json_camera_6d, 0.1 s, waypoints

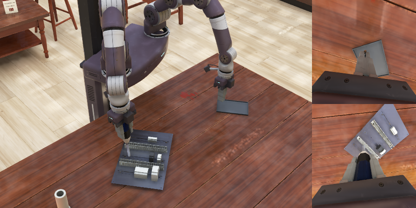R -114 103 1466, 7 74 67, 68 -53 51, 32. L 307 -29 1859, -3 82 57, 65 -42 63, 2. Base. Camera 1218, 1 -77 -64
{"right": {"position": [-0.114, 0.103, 1.466], "rotation": [-0.733, -0.418, 0.538, 0.677, -0.532, 0.509], "gripper": 0.032}, "left": {"position": [0.307, -0.029, 1.859], "rotation": [-0.761, -0.392, 0.516, 0.648, -0.421, 0.635], "gripper": 0.002}, "base": [0.000, 0.000, 0.000]}

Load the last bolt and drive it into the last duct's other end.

{"right": {"position": [-0.085, 0.079, 1.491], "rotation": [-0.722, -0.409, 0.558, 0.670, -0.614, 0.417], "gripper": 0.000}, "left": {"position": [0.297, -0.030, 1.852], "rotation": [-0.858, -0.343, 0.382, 0.508, -0.458, 0.730], "gripper": 0.000}, "base": [0.000, 0.000, 0.001]}
